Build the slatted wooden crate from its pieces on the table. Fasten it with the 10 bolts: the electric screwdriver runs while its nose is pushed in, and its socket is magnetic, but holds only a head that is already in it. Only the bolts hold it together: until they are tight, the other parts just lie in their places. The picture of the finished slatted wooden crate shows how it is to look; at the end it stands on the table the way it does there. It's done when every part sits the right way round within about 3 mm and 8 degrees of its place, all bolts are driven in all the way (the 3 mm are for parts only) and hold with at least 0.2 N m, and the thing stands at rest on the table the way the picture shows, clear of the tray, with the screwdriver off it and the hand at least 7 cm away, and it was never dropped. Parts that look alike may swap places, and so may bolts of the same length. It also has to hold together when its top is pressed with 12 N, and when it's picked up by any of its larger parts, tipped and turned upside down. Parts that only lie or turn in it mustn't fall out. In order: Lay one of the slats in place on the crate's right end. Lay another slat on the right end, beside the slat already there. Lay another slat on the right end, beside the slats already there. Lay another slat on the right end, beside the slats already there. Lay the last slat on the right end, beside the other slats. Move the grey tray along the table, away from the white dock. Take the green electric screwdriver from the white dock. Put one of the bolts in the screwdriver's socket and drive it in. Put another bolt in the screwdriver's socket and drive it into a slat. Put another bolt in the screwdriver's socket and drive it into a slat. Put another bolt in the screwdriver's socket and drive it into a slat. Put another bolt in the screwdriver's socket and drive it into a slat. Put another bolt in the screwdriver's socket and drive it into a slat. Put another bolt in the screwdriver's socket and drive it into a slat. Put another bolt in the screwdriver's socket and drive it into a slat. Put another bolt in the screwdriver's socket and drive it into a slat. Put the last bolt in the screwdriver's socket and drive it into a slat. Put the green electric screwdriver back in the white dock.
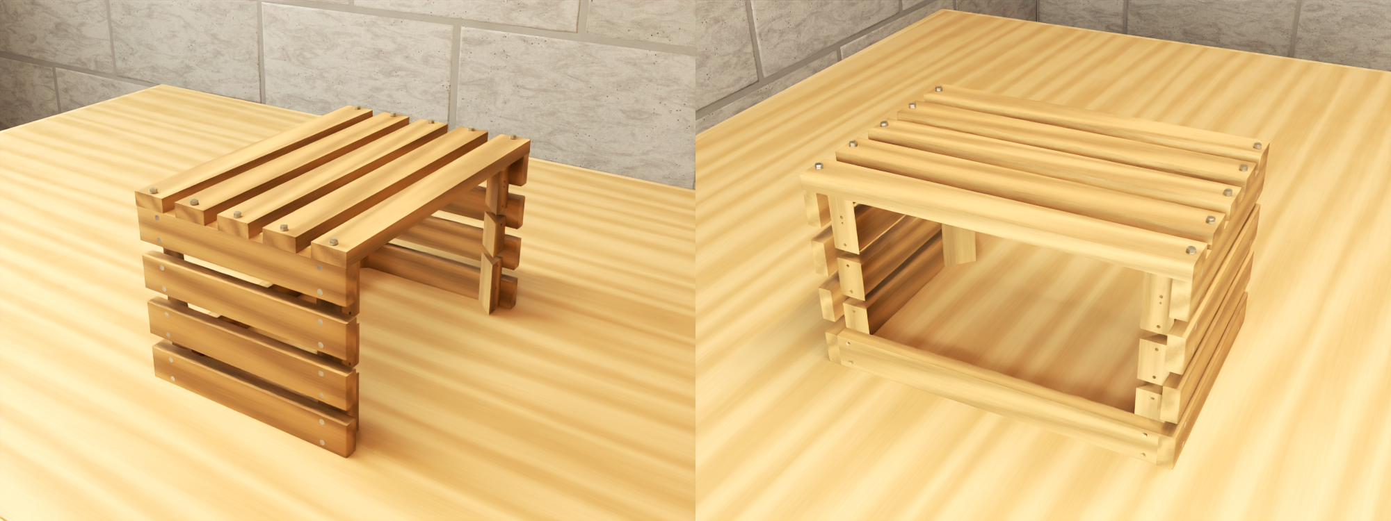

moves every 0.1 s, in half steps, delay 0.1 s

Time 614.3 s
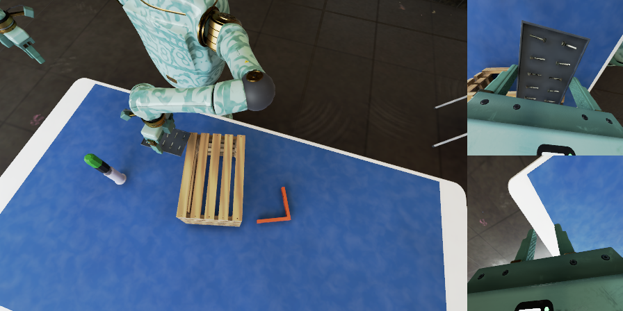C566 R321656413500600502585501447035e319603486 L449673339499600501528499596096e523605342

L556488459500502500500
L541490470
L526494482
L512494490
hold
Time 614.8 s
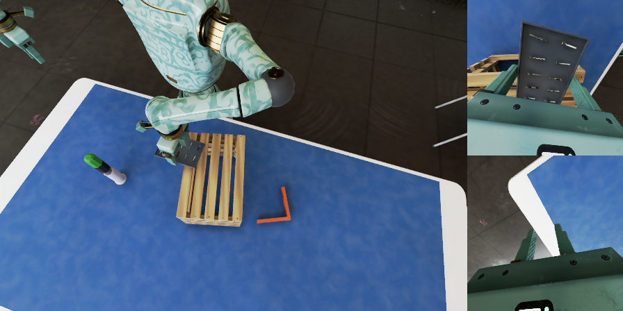C566 R321656413500600502585501447035e319603486 L460672330499600502529499596096e531607345

hold
L499492502
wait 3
B500502502
B500508508
B500516517
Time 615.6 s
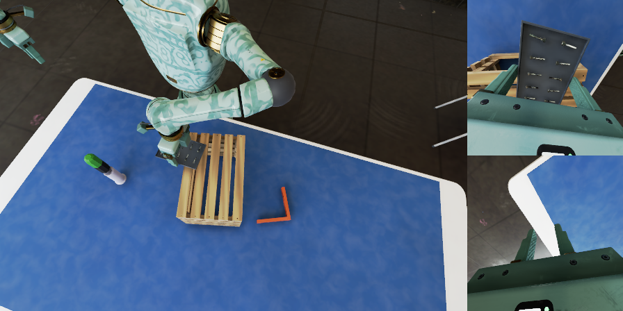C566 R321656413500600501585501448035e320603484 L460672330500600501528499596096e533607345

B499526526
B498535535
B498542543
B497548549
B497553554
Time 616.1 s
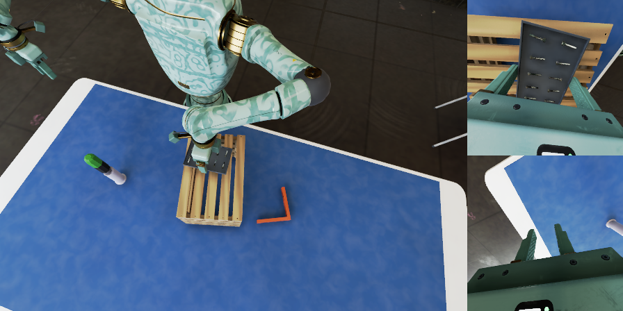C566 R344656388500600502591501459035e336603456 L492672323499600501516499599096e566607348

B497556557
B496559560
B496559560
B496557558
B496554555
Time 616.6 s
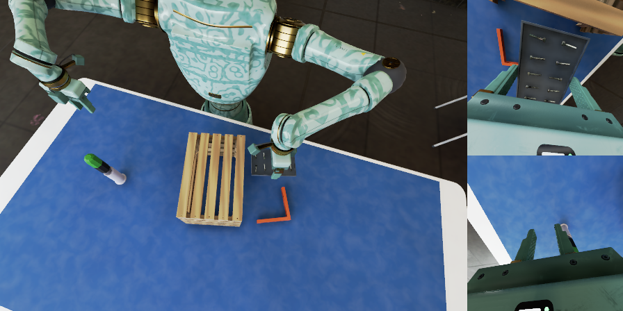C566 R391656352499600502598501479035e368603417 L550672321499600501495499600096e616607361

B497550550
B498543544
B498536537
B499528528
B500519519
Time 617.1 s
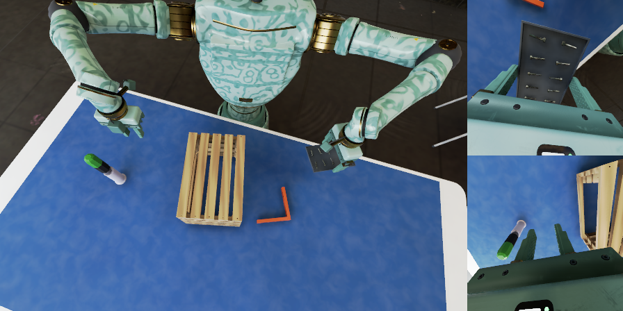C566 R428656333499600502600501495035e391603396 L590672327499600501479499598096e645607375

B500510510
hold
hold
hold
hold
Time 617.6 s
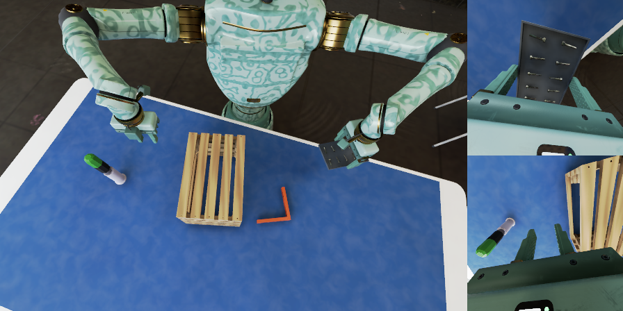C566 R437656330499600501600501498035e398603391 L599672329499600501476499597096e653607379

hold
hold
hold
hold
hold
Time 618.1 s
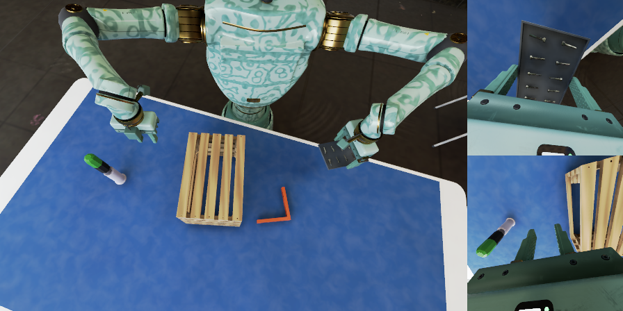C566 R437656330499600501600501498035e398603392 L599672329499600501476499597096e653607379

hold
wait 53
L499502502
L497514501
L496534499
L496554499
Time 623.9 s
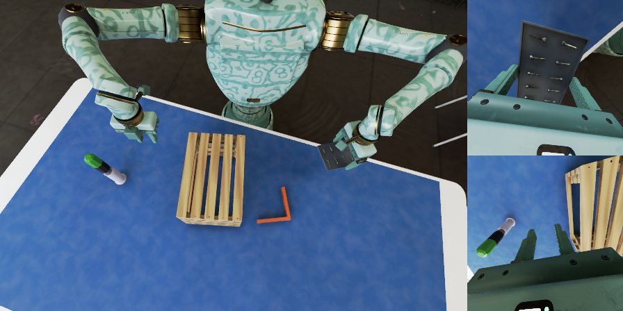C566 R437656330499600501600501498035e398603392 L599677329499600501476499597096e652609378

L496568499
L496576499500502500500
L494578498
L494580498
L494578498
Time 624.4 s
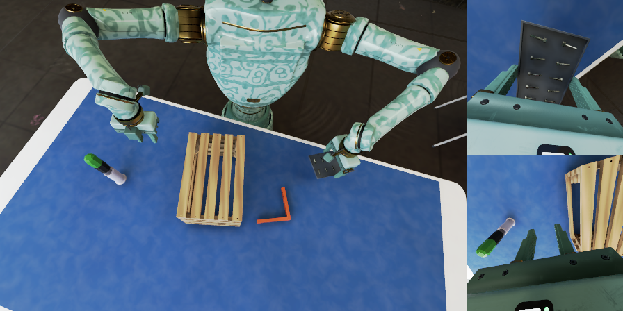C566 R437656330499600501600501498035e398603392 L597699328499600501476499597096e650618373

L496574499498502499500
L497566501
L497556501e487524484
L497544501
L497532501
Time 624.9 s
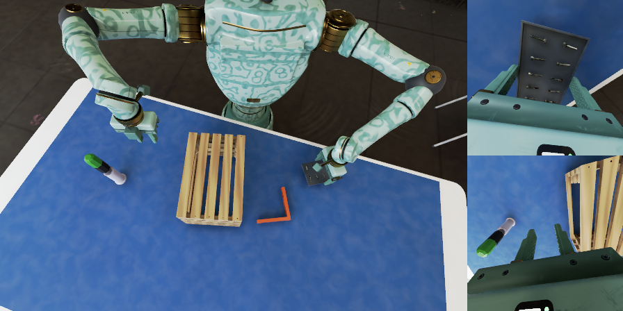C566 R437656330499600501600501498035e398603392 L597718328499600501477499597096e647626368

L499520502
L500510500
L499502502
hold
hold
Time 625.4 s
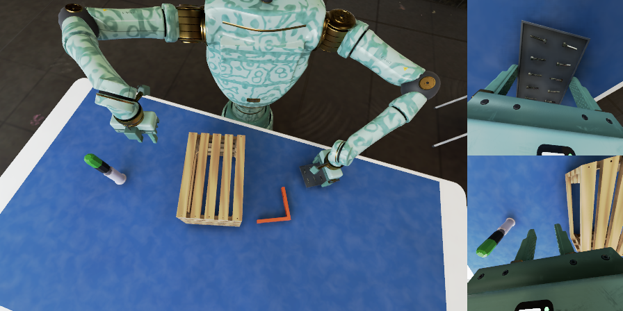C566 R437656330499600501600501498035e398603392 L597722328499600501477499597096e646628367

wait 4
L500494500
L500498500
L499502502
L499502502
L499500502
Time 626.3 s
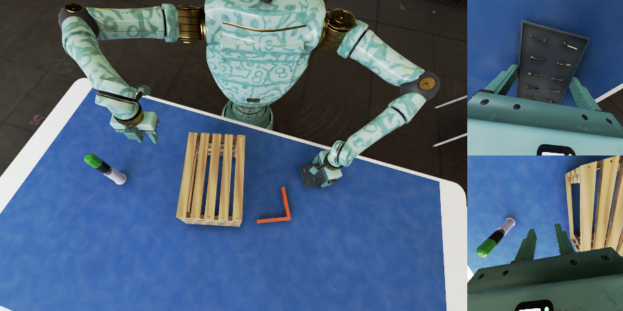C566 R437656330499600501600501498035e398603392 L597723328499600501477499597096e646629367

L500500500
L500500500
L499498502
L499498502
L499500502
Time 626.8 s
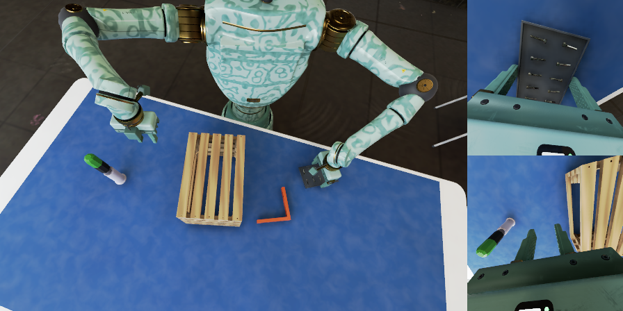C566 R437656330499600501600501498035e398603392 L597725328499600501477499597096e645630367

L499500502
L500494500500500500500
hold
hold
L499494502
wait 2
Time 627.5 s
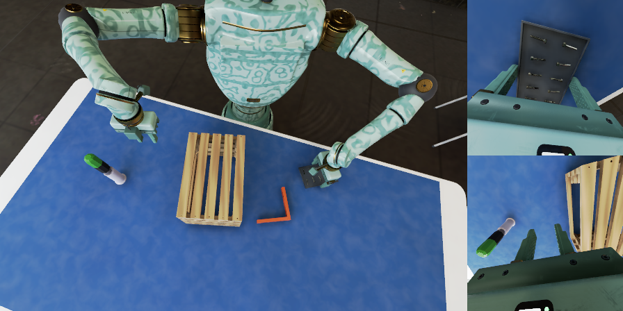C566 R437656330499600501600501498035e398603392 L597725327499600501477499597096e645630366

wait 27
L499498502500500500514
hold
hold
hold
hold
hold
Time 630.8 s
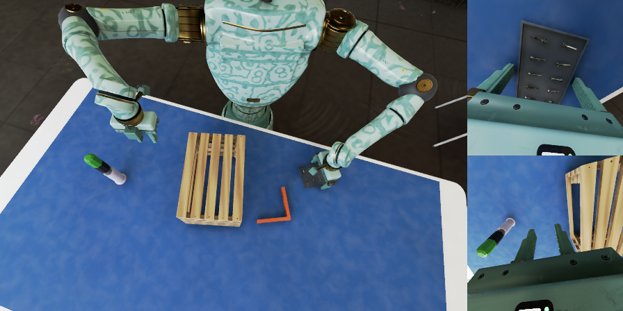C566 R437656330499600501600501498035e398603392 L597725328499600501477499597110e645630366

hold
L500496500
L500490500
L500478500
L501468503
L501464503
L500460500
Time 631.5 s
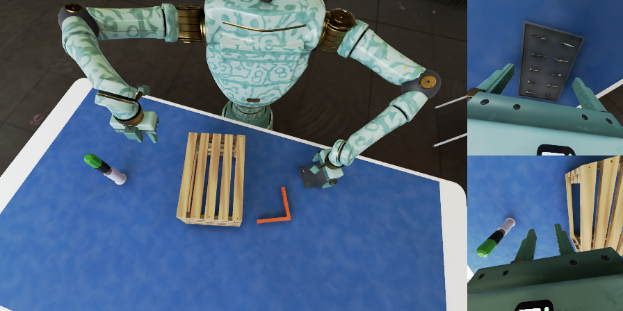C566 R437656330499600501600501498035e398603392 L597719328499600501477499597110e647627368

L500468500
L500478500
L500488500
hold
hold
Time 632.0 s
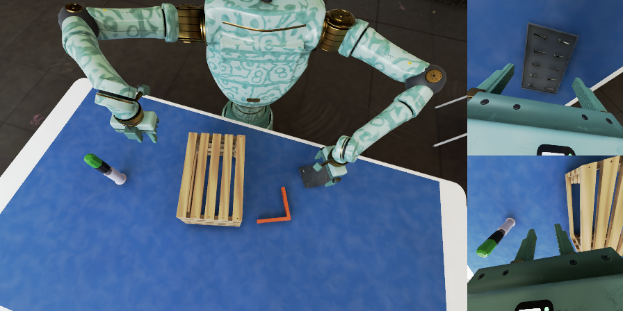C566 R437656330499600501600501498035e398603392 L597714327499600501477499597110e647624369

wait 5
R499492502 L499492502
R501478503 L499478502497500501500
R501460503 L500460500e504486518
R501446503 L502448501e499476521
R501442503e499462502 L501442503e495466519
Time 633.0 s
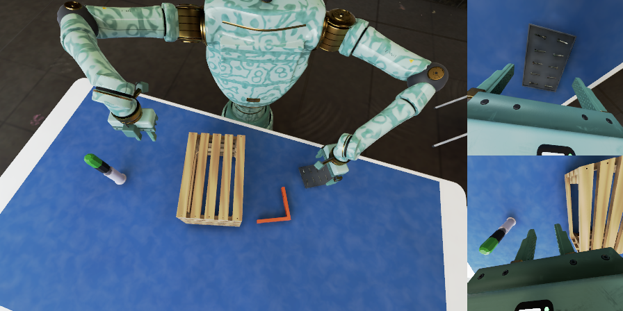C566 R437651330499600501600501498035e399600392 L597709327499600500477500597110e649623371

R499448502e498470499 L499446504e491466518
R498454499 L500454500e490468515
R501466498 L500466500e491480514
R500482500e497494497 L500482500e491496512
hold
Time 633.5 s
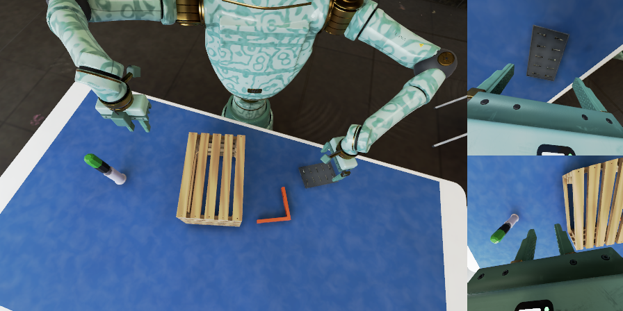C566 R437637330499600501600501498035e400589392 L597695327499600500477500597110e648615375

L500502500500500500500
hold
L500496500500500500500
hold
L499498502
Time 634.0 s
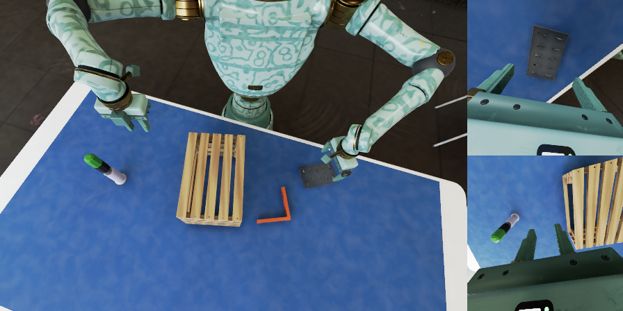C566 R437638330499600501600501498035e399591392 L597696327499600500477499597110e648615375

hold
hold
hold
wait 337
R500500500500500500504
R488504498498500499500 L500500500500496500500
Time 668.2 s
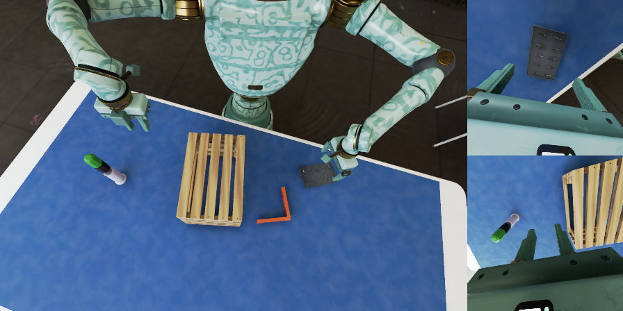C566 R436637330499600501600501498035e399591392 L597696328499600500477499597110e648615375

R475510493496498500504 L499504502500490500486
R454516487491498501500 L497508503500482500500
R436522483487498500507 L494510504500474500474
R420530479485496499500 L492510504500468500500
R411532475485496501505 L492512504500464500486
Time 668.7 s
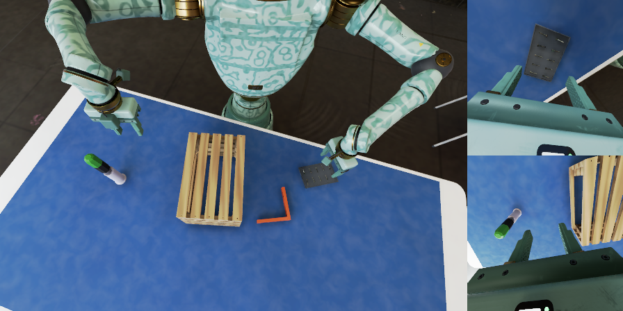C566 R425642327500600494600500500050e396596398 L596697328499600500462499592082e647617375

R407534476485496501500 L494514504500464500500
R406534478483496500500 L496512505500464500487
R407532476483496500500 L493512506500464500500
R408530477483496500500 L493512506500464500486
R419528476485498501500 L494514504500464500500
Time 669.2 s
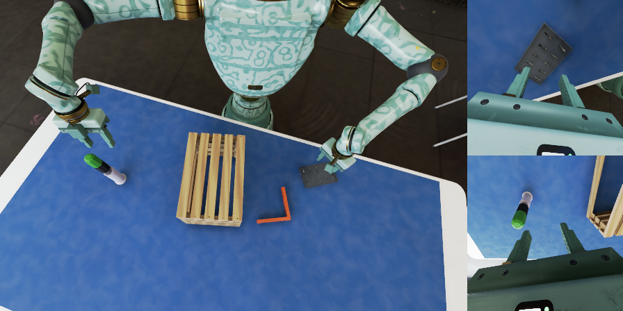C566 R400651320501598481600500504055e393602405 L594701328499600500433499574042e646621375

R435522480487498501504 L494514504500464500487
R457514488491498501500 L493514506500464500500
R474506495493500502500 L494514504500464500487
R491500497496500500497 L494514504500464500500
R498500499 L493514506500464500494
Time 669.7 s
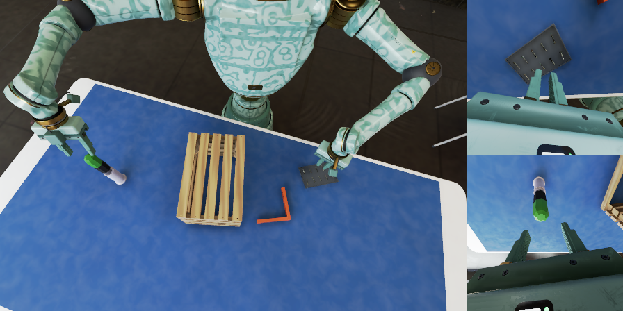C566 R387655317501596472600501505059e392604406 L593705329499600500412499548015e645624375

L493512506500464500500
L494512504500464500500
L493514506500464500500
L492514504498464499500
L492514504498464499500
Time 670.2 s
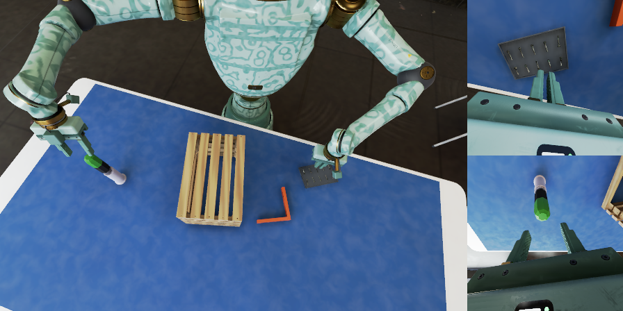C566 R387655317501596472600501505056e392604406 L592709330499600500401499515008e644628375

L494514504500464500500
L494512504500464500500
L494514504500466500500
L496518505500468500500
L497522503500474500500
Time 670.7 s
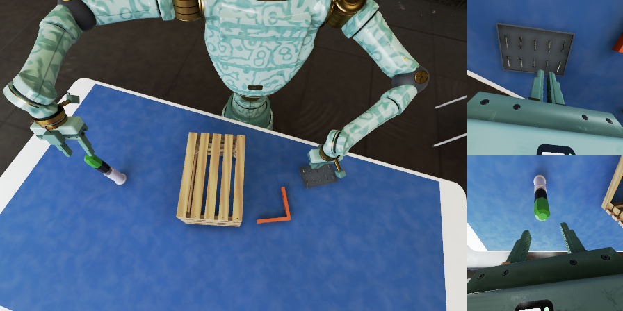C566 R387655317501596472600501505056e392604406 L591713331500600499402500482008e643633376

L497526503500482500500
L497528501499490502500
L499524502
L500516500
hold
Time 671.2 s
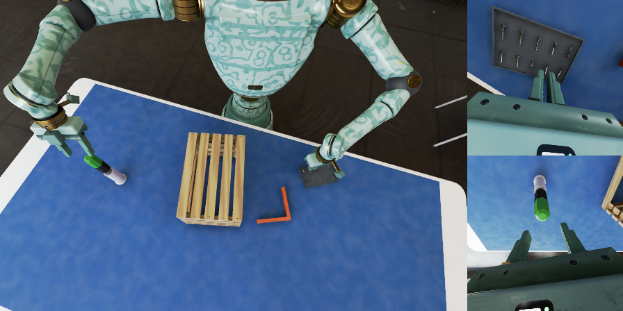C566 R387655317501596472600501505056e392604406 L590720331499600499405499470008e641636376

hold
hold
L499500502
hold
hold
R500498500
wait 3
